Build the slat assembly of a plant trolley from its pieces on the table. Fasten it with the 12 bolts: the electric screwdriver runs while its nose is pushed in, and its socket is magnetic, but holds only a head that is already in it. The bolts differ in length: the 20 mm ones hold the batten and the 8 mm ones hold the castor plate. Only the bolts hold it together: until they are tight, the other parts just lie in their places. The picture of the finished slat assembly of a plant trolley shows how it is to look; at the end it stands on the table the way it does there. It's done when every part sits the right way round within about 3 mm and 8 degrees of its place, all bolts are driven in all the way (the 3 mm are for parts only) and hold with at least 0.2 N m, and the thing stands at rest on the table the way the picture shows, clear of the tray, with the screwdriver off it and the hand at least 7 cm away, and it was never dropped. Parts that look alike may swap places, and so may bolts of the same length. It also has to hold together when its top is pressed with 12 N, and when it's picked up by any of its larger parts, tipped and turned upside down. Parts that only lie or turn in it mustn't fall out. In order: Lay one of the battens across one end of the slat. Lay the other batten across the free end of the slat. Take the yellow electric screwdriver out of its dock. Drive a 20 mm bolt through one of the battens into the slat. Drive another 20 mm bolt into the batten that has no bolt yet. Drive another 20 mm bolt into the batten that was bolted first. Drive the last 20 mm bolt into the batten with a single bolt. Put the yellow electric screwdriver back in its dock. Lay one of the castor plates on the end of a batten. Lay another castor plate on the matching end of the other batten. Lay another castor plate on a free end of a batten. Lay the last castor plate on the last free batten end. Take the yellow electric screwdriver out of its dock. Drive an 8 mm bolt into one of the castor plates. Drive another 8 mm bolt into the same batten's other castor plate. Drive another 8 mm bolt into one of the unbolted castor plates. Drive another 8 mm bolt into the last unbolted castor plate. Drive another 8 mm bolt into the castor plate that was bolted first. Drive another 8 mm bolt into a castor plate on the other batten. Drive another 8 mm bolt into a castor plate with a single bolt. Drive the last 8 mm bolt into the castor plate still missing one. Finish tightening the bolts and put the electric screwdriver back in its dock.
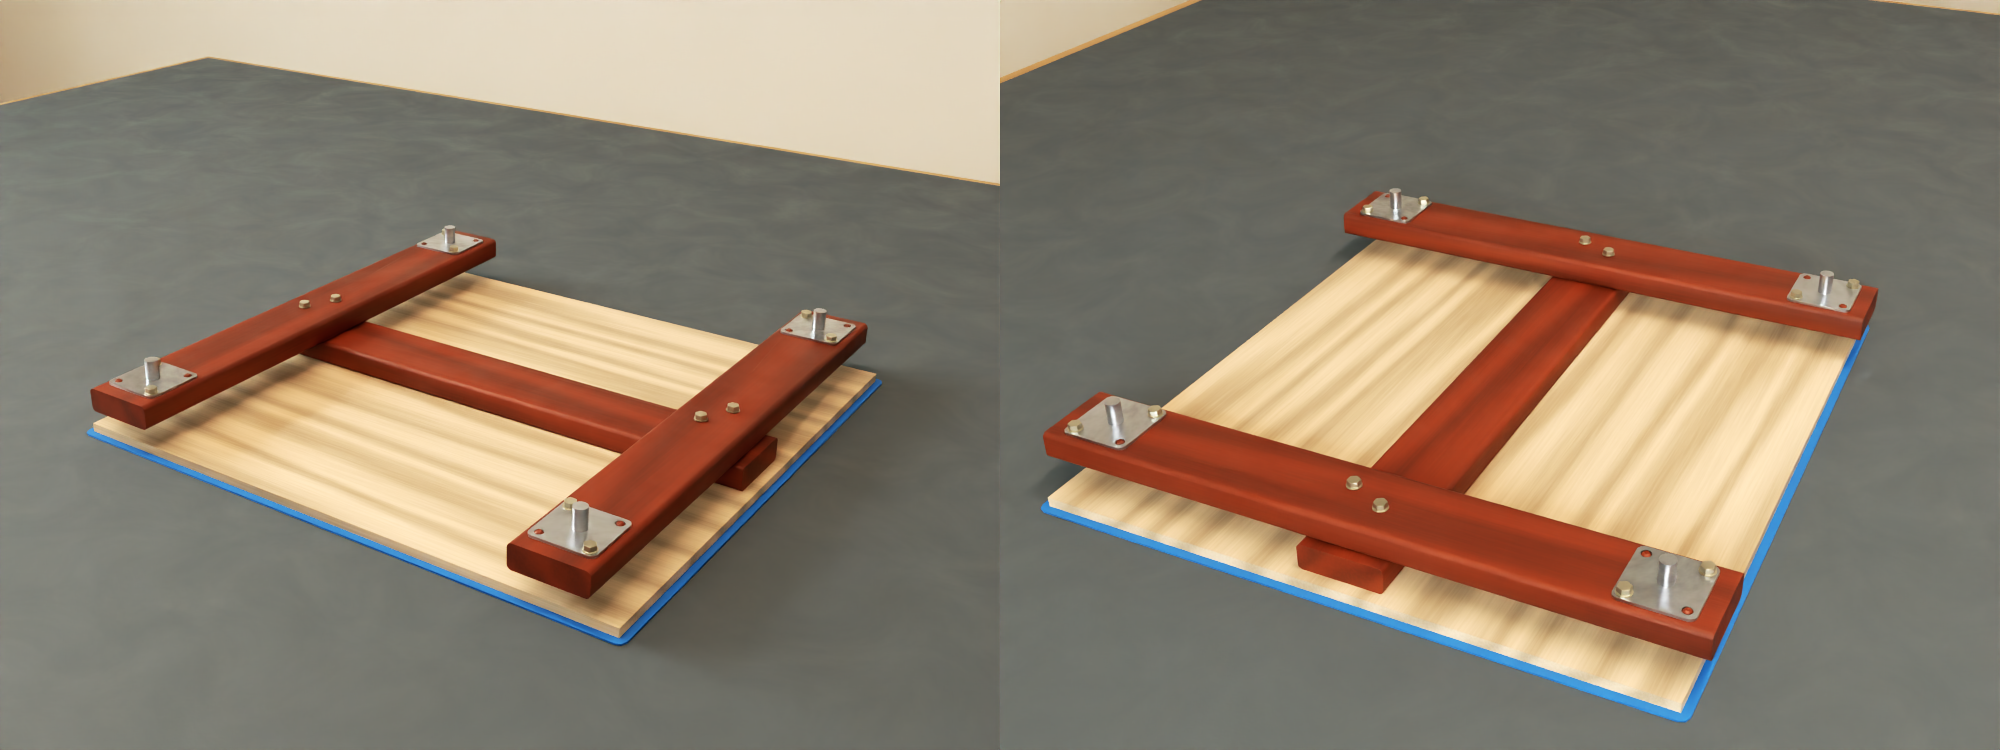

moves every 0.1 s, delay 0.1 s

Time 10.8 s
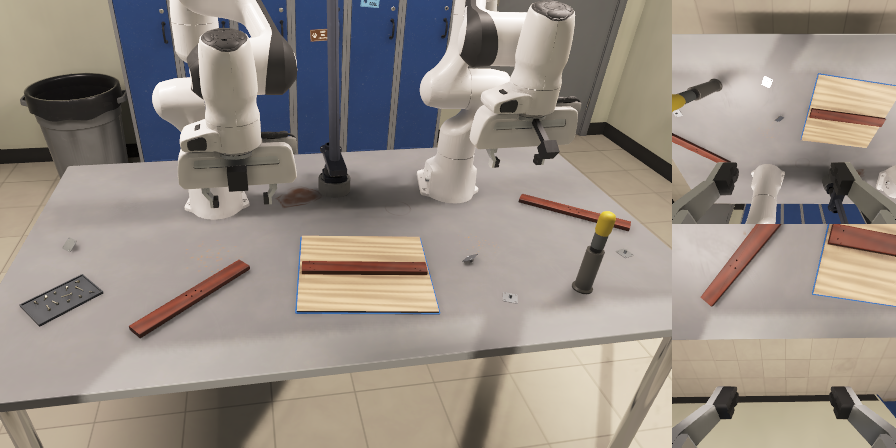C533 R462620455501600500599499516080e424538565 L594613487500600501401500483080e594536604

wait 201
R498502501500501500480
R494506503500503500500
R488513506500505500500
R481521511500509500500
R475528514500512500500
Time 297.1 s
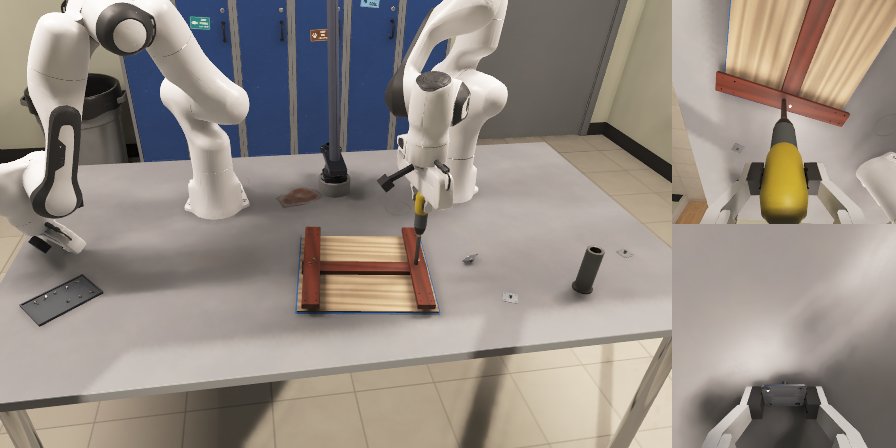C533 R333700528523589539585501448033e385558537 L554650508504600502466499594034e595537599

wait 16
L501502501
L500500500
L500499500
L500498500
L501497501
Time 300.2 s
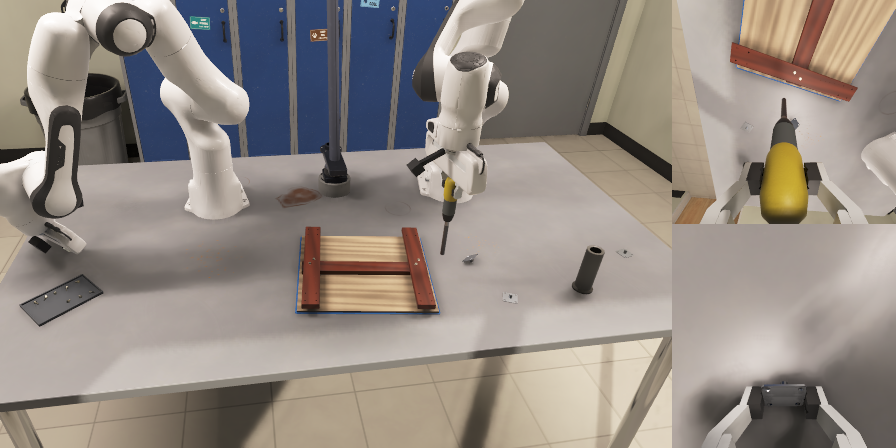C533 R333700528523589539585501448033e385558537 L574639506503600502467499594034e610537608

L549485495
L549484495
L550484495e515504511
L550484495
L550485494
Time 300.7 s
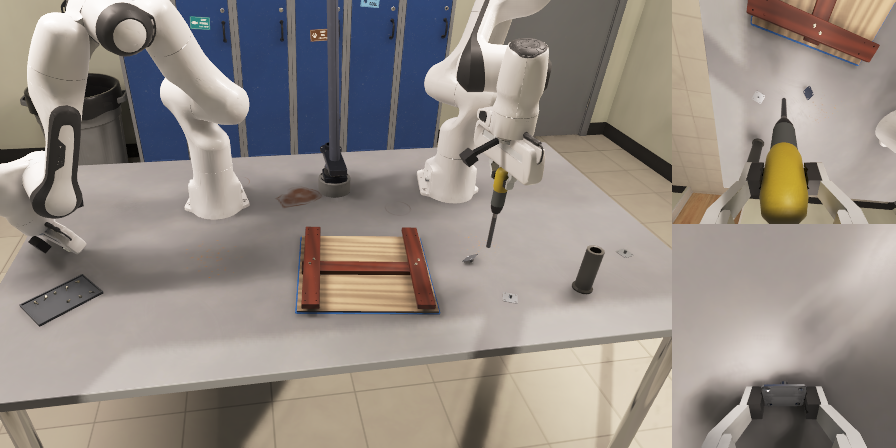C533 R333700528523589539585501448033e385558537 L597632504503600502467499594034e616539614

L549485494
L550485495
L550485495
L550485494
L550484493e502500495
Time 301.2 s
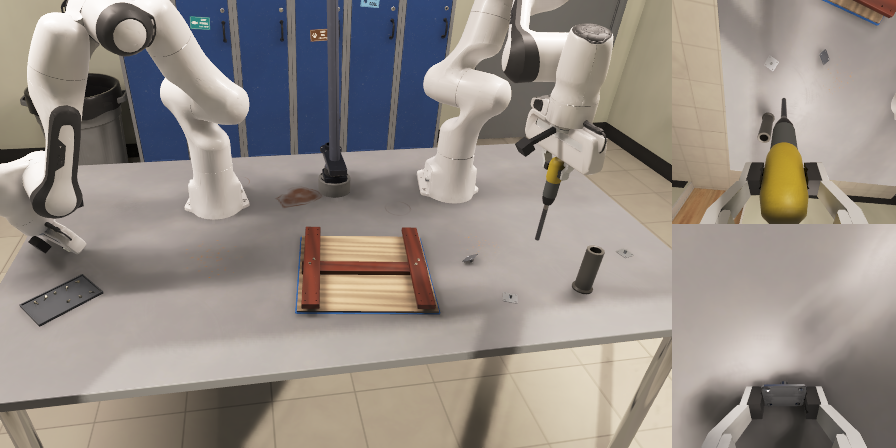C533 R333700528523589539585501448033e385558537 L627623501503600502467499594034e619539616

L550484494
L547487495
L542491495
L533498496
L521506497
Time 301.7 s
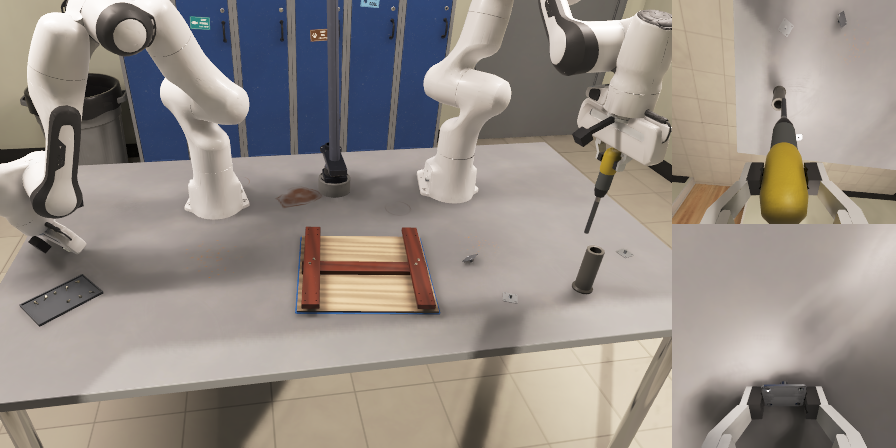C533 R333700528523589539585501448033e385558537 L651617499502600502466499594034e617539610

L510510498
L503509499
L500506500
hold
hold
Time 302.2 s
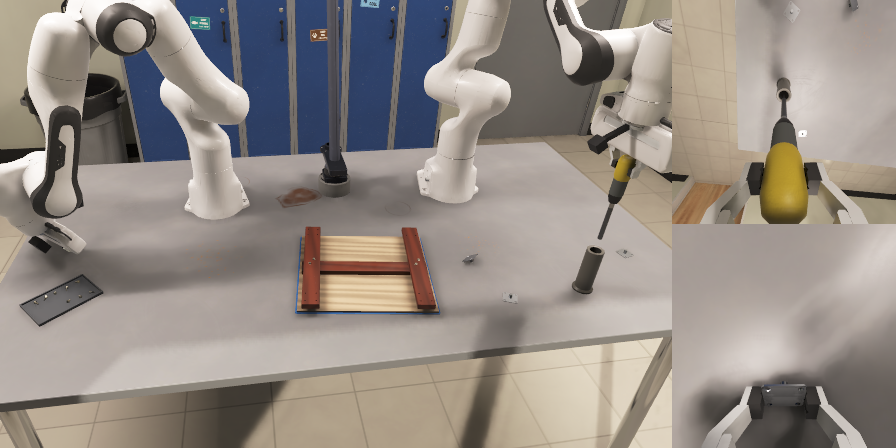C533 R333700528523589539585501448033e385558537 L655621498503600502466499594034e616539607

hold
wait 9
L501501500
L501505500
L501511501
L501518502
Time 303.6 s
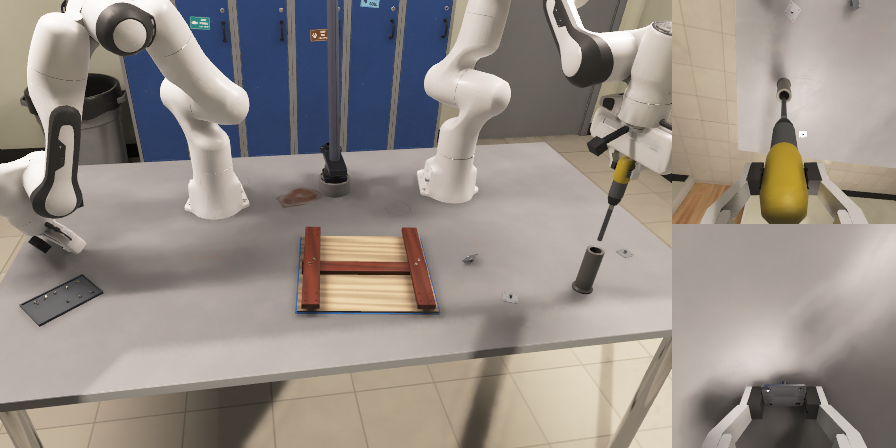C533 R333700528523589539585501448033e385558537 L655623498503600502466499594034e615539606

L502526501e493500488
L500531500
L499533501
L500533500
L501533500
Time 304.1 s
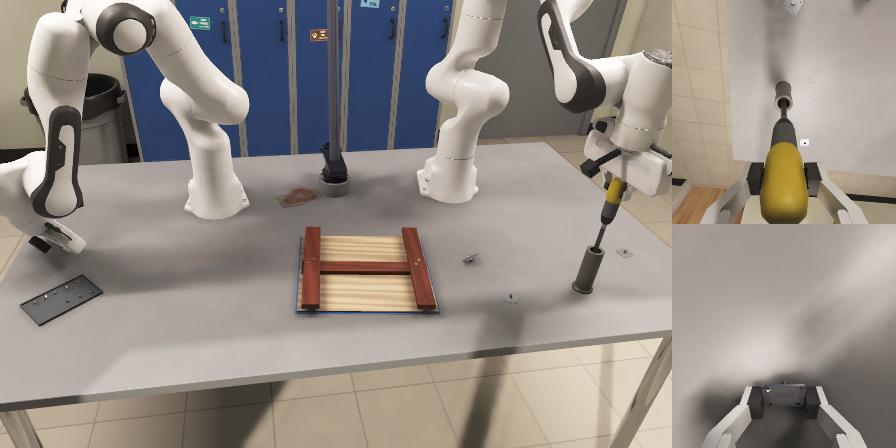C533 R333700528523589539585501448033e385558537 L655638499502600502466499594034e603539594

L500532499
R500500500 L502528500
L501519500
L501512500
L500508500
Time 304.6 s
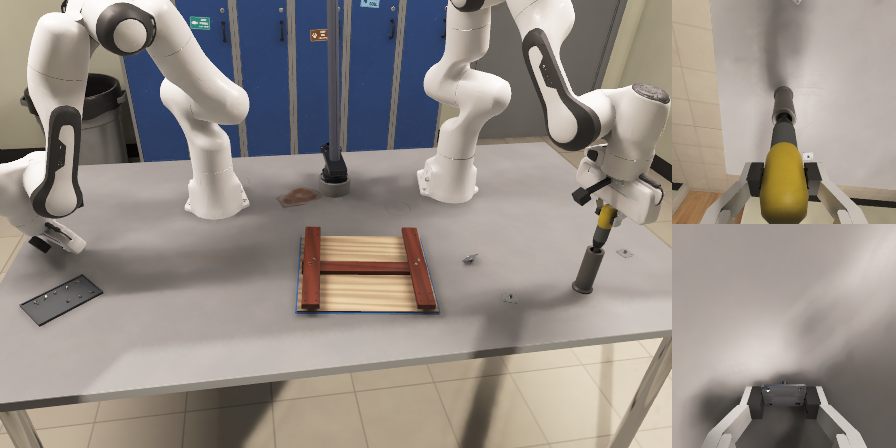C533 R333700528523589539585501448033e385558537 L656652499503600502466499594034e592543580

L499506500
L500505500
L500505500
L500504500
hold
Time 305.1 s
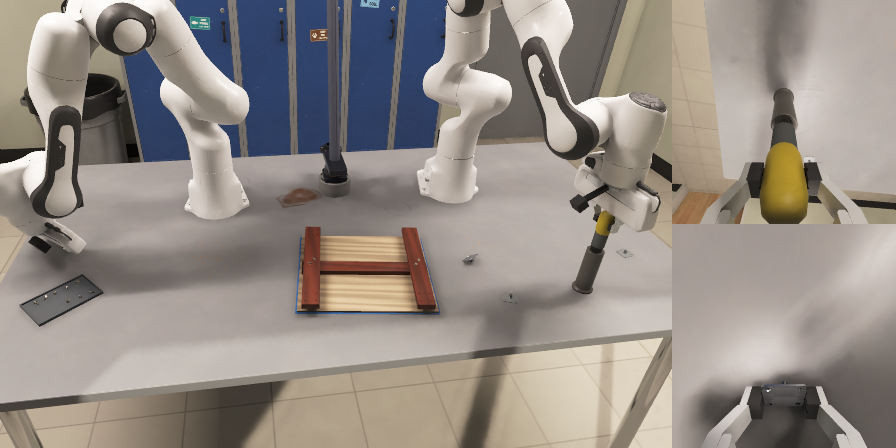C533 R333700528523589539585501448033e385558537 L656656499503600502466499594034e591544578

hold
hold
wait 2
L500501500499500500522
hold
hold
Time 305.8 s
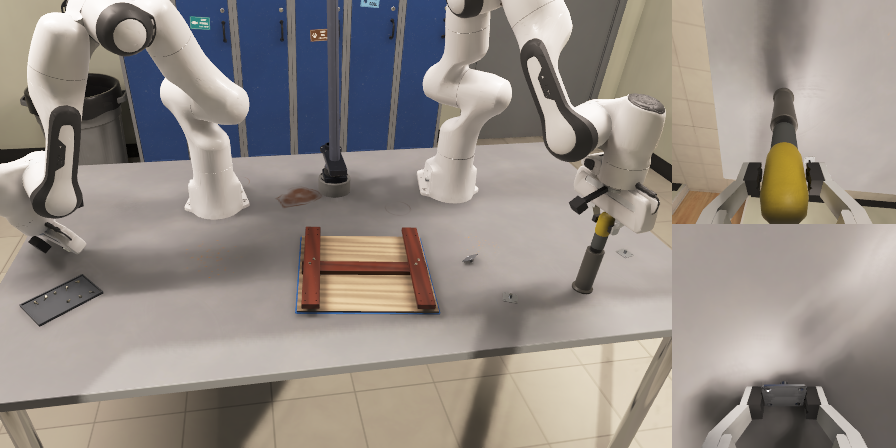C533 R333700528523589539585501448033e385558537 L656656499503600502466499594053e591544578

L500499500
hold
hold
hold
L500495500
L500487500
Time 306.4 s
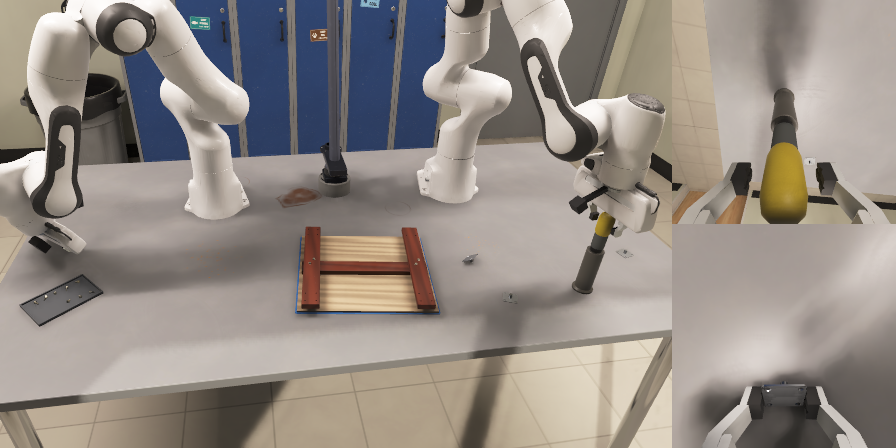C533 R333700528523589539585501448033e385558537 L655656499503600502466500594056e591544578

L500475499
L500467499e513490525
L500470500
L500478500
L500488500
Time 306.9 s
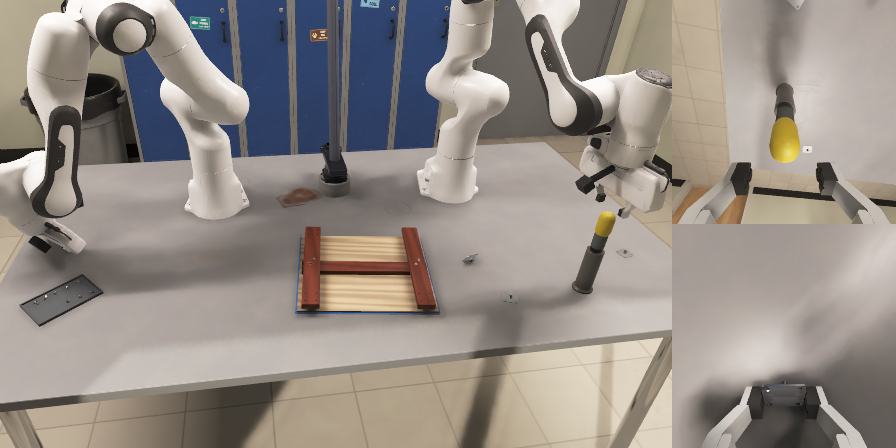C533 R333700528523589539585501448033e385558537 L656642499503600501466500594056e599539590

hold
hold
hold
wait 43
R500498500
R500495500
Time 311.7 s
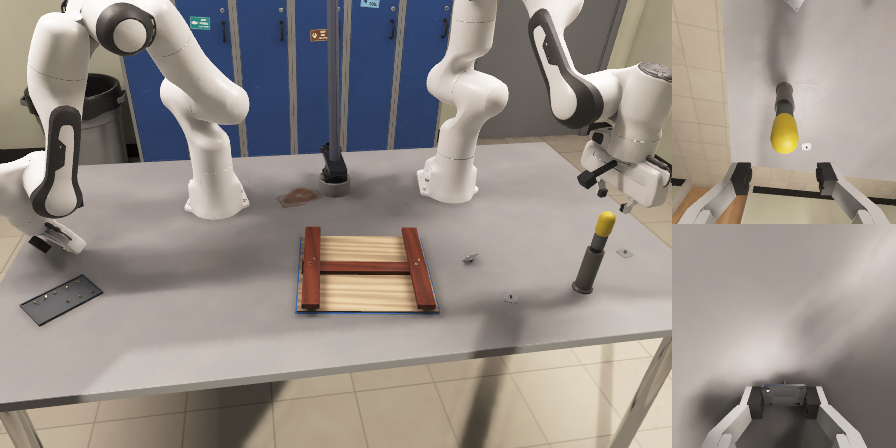C533 R333700528523589539585501448033e385558537 L656641499503600502466500594056e600539592

R500489500
R501482499
R505476498500500498500
R514476496501501495500
R524478494501501492500
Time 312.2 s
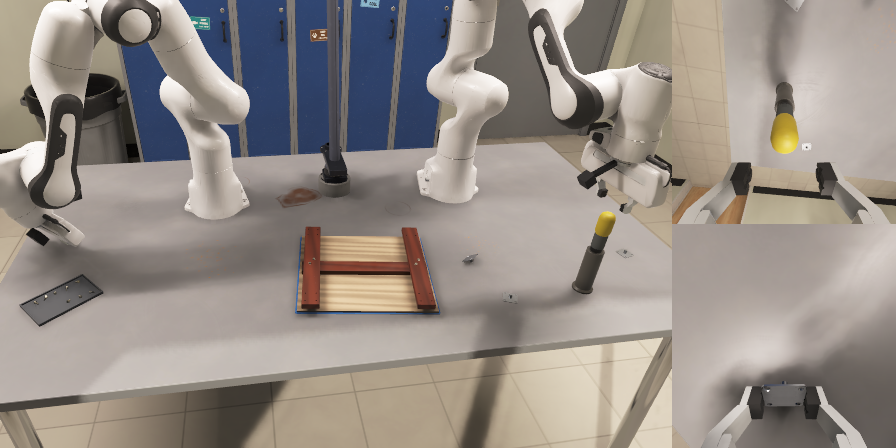C533 R334693528523589539585500448033e388554542 L656641499503600502466500594056e600539592

R537482491501501489500
R546485490500502487500
R551488488500502485500
R551488488500503485500
R551488488500503485500
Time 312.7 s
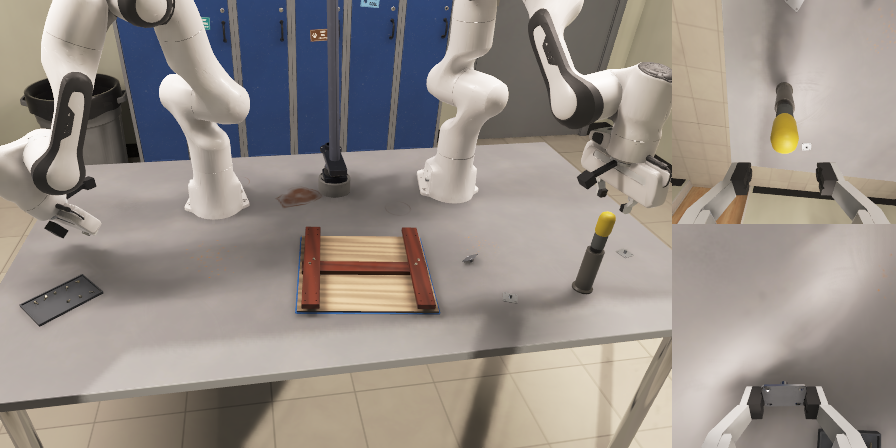C533 R356683523543582538582482446033e395547549 L655641499503600502466500594056e600539592

R551487488500503485500 L498500501500498501464
R551487488500502484500 L491500500500493503500
R551487488499503484500 L481500500500486505500
R550487488499503485500 L468499500500477508500e530498524
R550486487499504485500 L458498500500469511500
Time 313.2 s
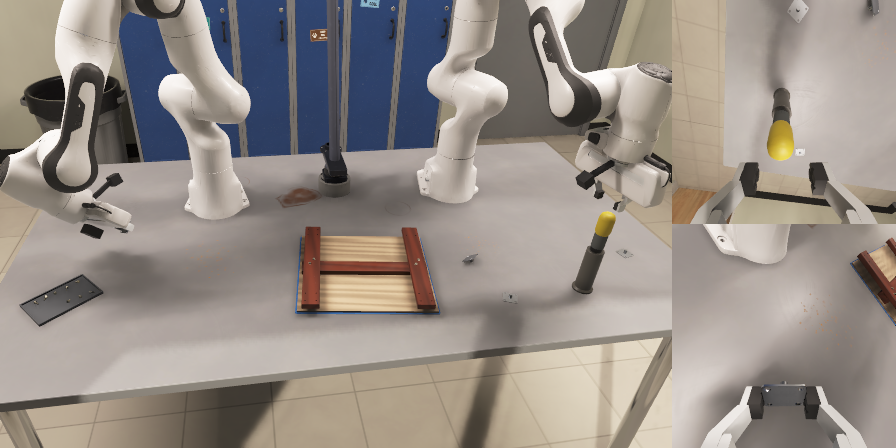C533 R383676517565567536572461442033e399545551 L650641499498600502452497588029e608538597

R550487488498504485500 L449498498501465513500
R551487489498504485500 L447499499503464514500
R551487489498504485500 L447499499505464515500
R550486487498504485500 L448499498507464515500
R550486487498504485500 L447500498509464515500
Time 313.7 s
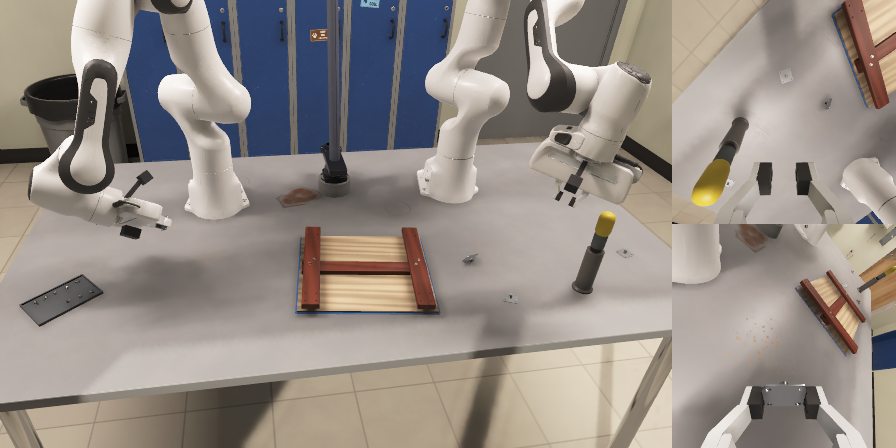C533 R410669511582549530556443440033e403543551 L623640497475597497411478540020e613538604

R550486487498504485500 L447499499510465516500e502500503
R550487487498505486500 L448500500512465517500
R550487488498505486500 L449500499514466517500
R550487488498505486500 L447500499515467516500
R549487487498505486500 L447499499517468516500
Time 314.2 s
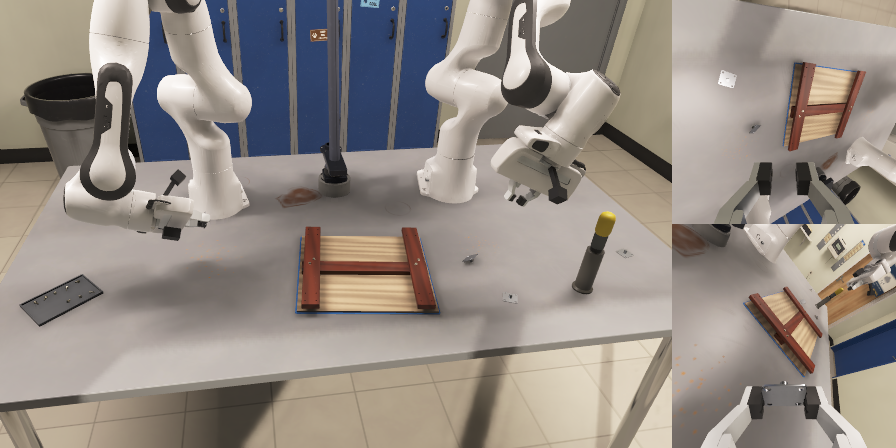C533 R436662505594527523535429439033e408544549 L596640496452587494417452473020e611538604

R549487487498506486500 L447499500519469517500e494500494
R550487488498506485500 L448499499520470518500
R550486488498506486500 L449498498521471518500
R550486487498506486500 L448499498523473518500
R550487487498507487500 L448499499524474518500
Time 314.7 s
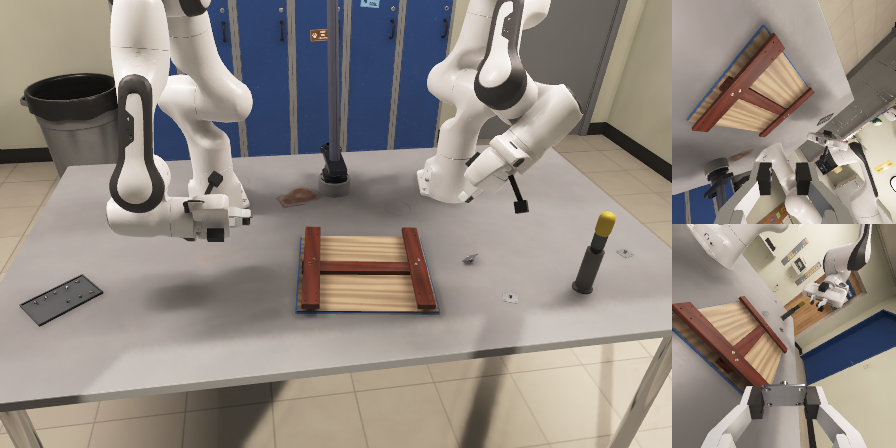C533 R462654499599503514511421440033e412546544 L568639496432572490464454419020e605538600

R550488488498507486500 L448499499525475518500
R549487488498507486500 L447499498526477518500
R548487488498507487500 L447499498528479518500
R546487488498506489500 L448499498529480519500
R542489490498506490500 L449499498529481519500
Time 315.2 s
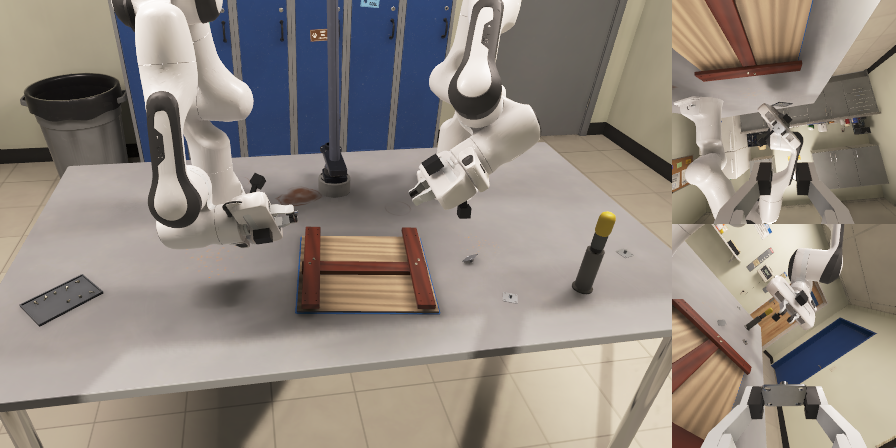C533 R486648493598481504487419443033e417549538 L543638495418555487510492401020e595538595

R535491493499505493500 L450500498528484518500
R526493497500503496500 L454501498525487516500
R516495498 L462502498518491512500e471507493
R508498499 L472503498510494507500
R503500499 L483503497504497503500
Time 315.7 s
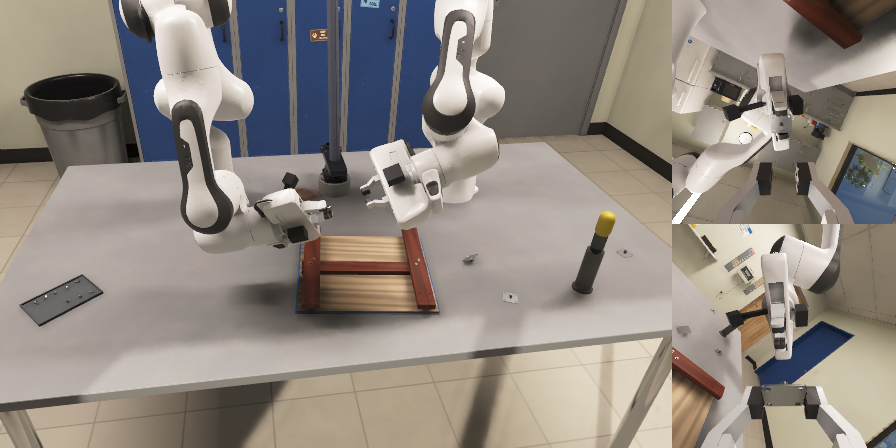C533 R502643490596471499475420445033e422551535 L518638494408536485531544415020e579541589

L492503498
L497502499
R500500500
hold
hold
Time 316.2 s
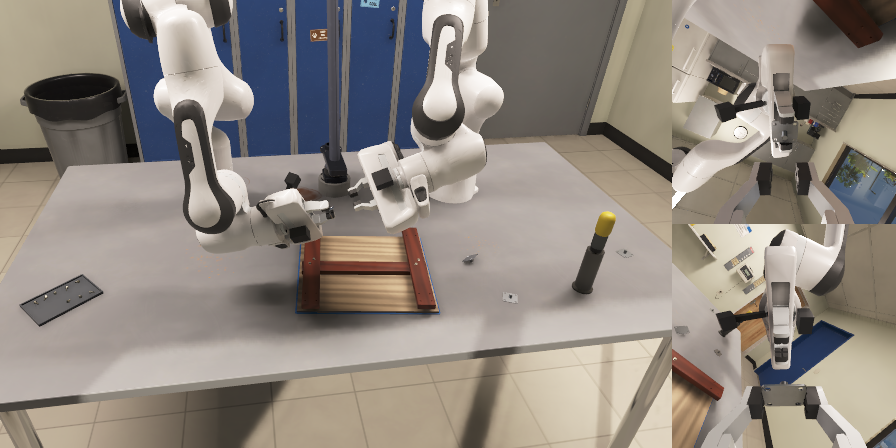C533 R503643490596471499475420445033e423551535 L514639493407534484532547418020e575542588

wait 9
L499500500
L496501499
L492503499500500499500
L487504498500500498500
L484505497500500497500
L483507497
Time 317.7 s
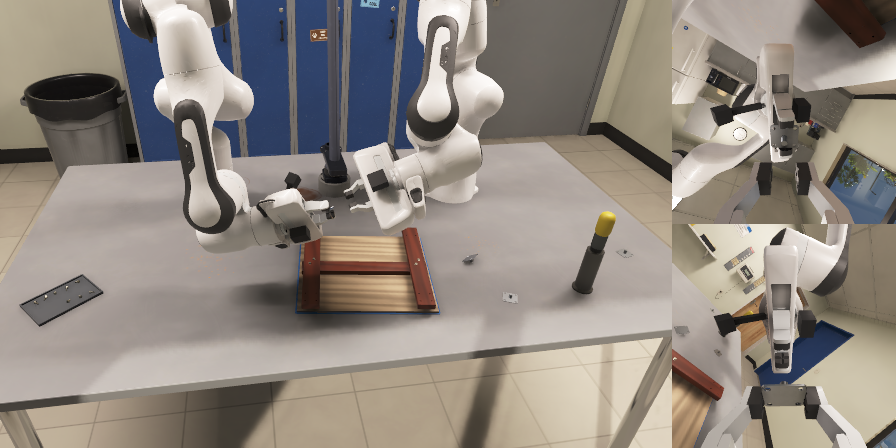C533 R503643490596471499475420445033e423551535 L510640492408536484532547418020e573543588

L485506497
L488506497
L490503498
L494502499
hold
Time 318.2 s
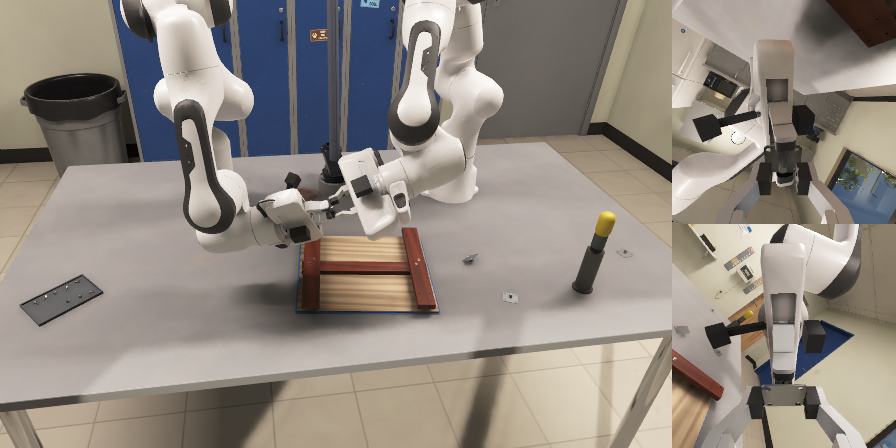C533 R503643490596471499475420445033e423551535 L503643491409537485533547418020e566546586

hold
L500500500500500500480
hold
hold
hold
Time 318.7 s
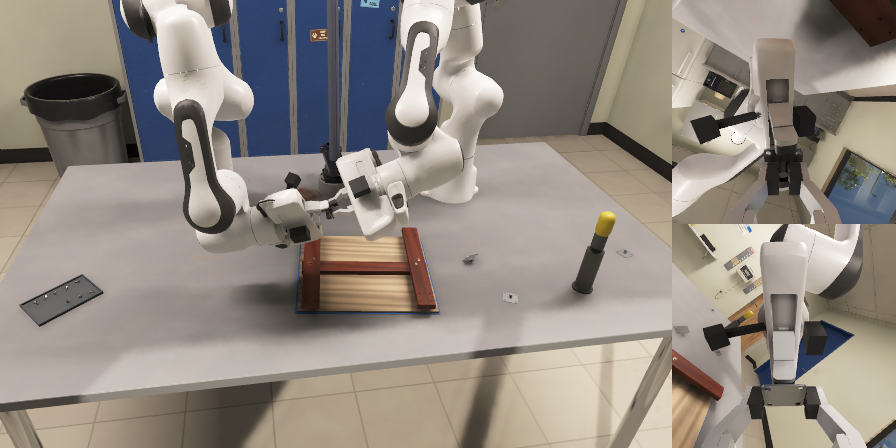C533 R503643490596471499475420446033e423551535 L502643491409537484533547418006e566546586

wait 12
R500500500500500500516
hold
hold
hold
hold
hold
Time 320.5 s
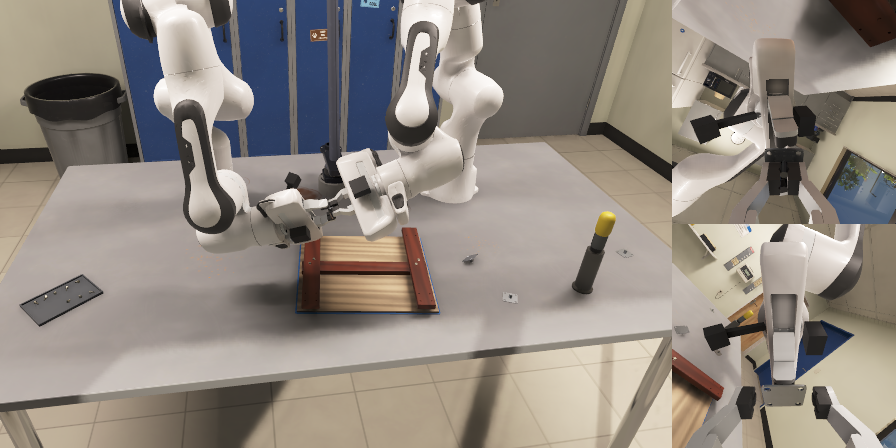C533 R503643490596471499475420446049e423551535 L502643491409537484533546418006e566546586

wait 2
R499500500
R496501500
R490503500 L501499500
R484505500 L504498501
R477504500 L509497501
R472501500 L516496501499500498500
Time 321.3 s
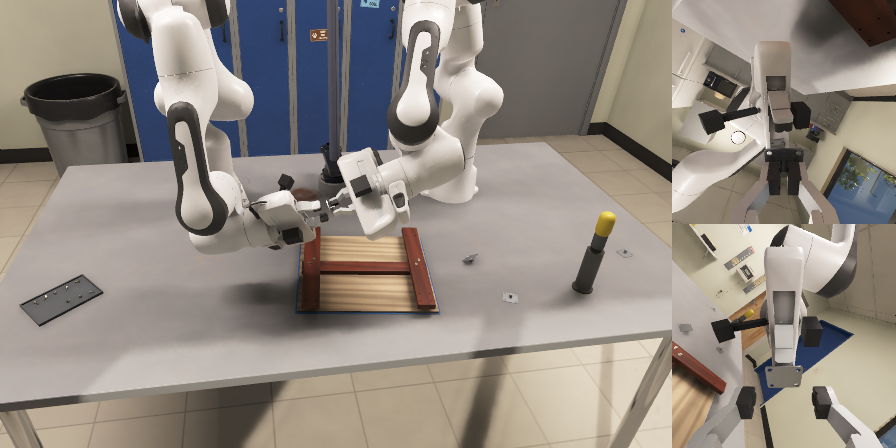C533 R498645490596471499475420446049e421552534 L503643491409537484533546418006e567546586

R467496498 L523499500498501494500
R465490496 L528505498497503488500
R462485495 L532515495495506481500
R461482494 L536523490493508475500e492503499
R460480493 L538529487493510470500
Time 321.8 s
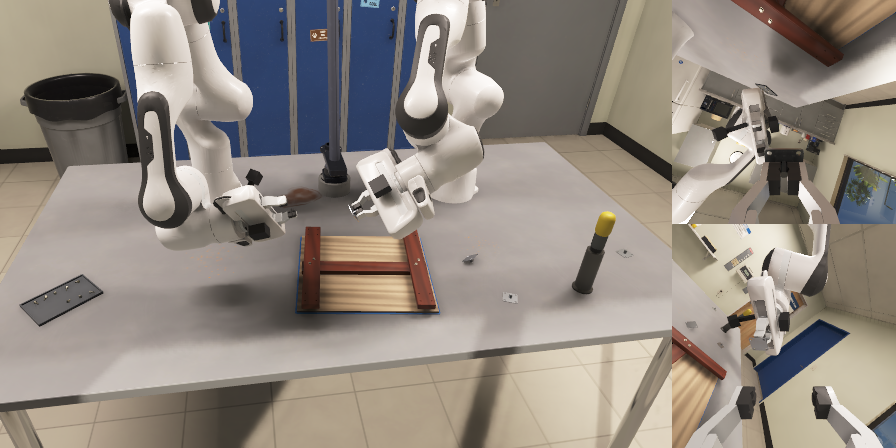C533 R480640488596471498475420446049e415549538 L518646490417554486536534413006e572543587

R460479494 L538532487493512468500
R461480495 L539532486494513468500
R464481495 L540532486495514468500
R469484495 L541532486497515468500e466522491
R478489496 L540532486498515468500
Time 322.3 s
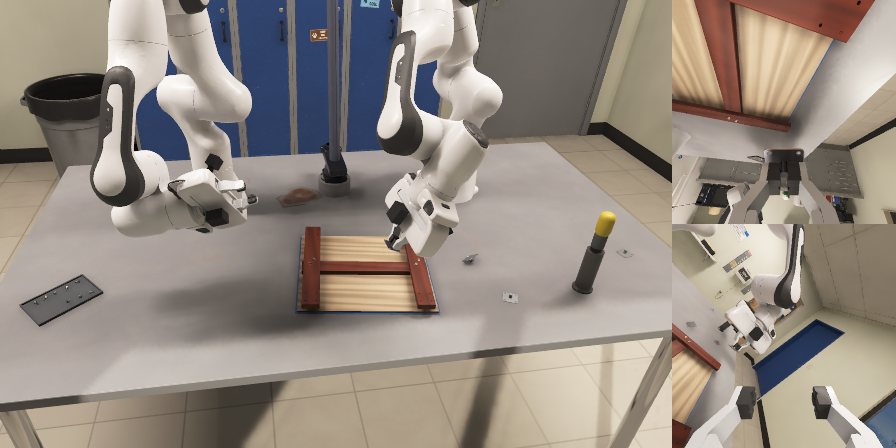C533 R458629485596471498475420446049e409544548 L541664482462592496523505403006e558551583

R488494497 L538532487499515471500
R495496498 L532530489500513476500
L524528492501510482500
L513524496501506489500
L506520498500502494500
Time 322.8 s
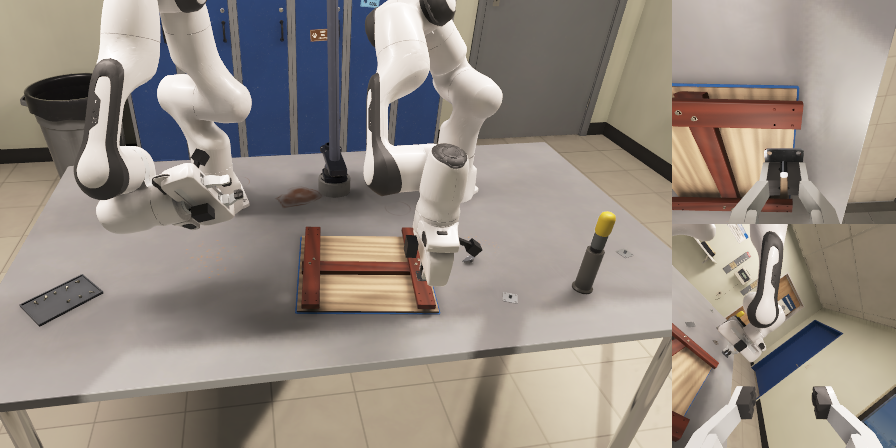C533 R455628484596471499475420446049e409544549 L555678478497600501503501400006e546563578

L502514500
L499508500
L499503500
hold
hold
